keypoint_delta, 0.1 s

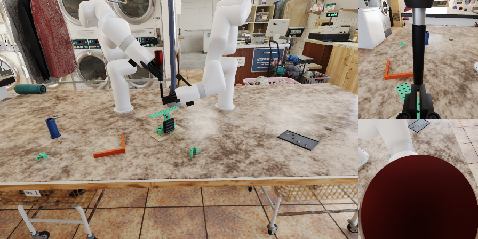R -107 206 898, 70 70 -10, -14 0 -99, 29. L -67 344 899, -97 22 -11, -12 -1 99, 3. Camera 525, -1 45 89, 100 3 0

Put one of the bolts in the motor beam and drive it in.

R501503501494501470503501529 L501503500499498500499498500
